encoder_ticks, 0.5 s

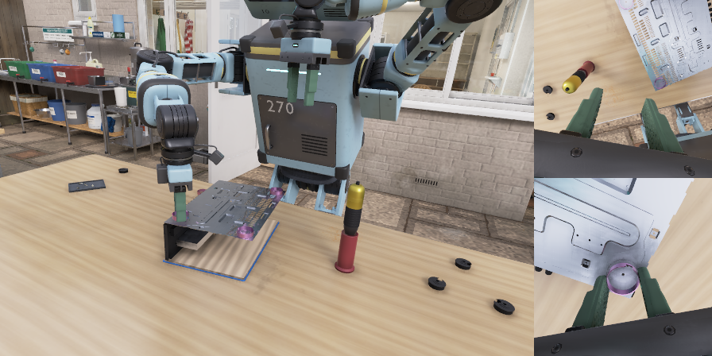R joints 111 16 -106 74 -86 75 -78, 561 -80 129, 0 0 -100, 70 72 0, 36. L joints 153 33 -109 112 -56 83 41, 397 125 391, 0 0 -100, -50 -87 0, 48. Torso joints 451. Base. Camera 1105 397 480, -84 -41 -35, -45 89 5
3306,2228,844,2885,1074,2898,1156,36,3790,2420,809,3322,1415,2997,2520,48,451,0,0,2048

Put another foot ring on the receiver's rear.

3296,2228,843,2879,1070,2889,1150,46,3790,2420,809,3322,1415,2997,2519,48,451,0,0,2048
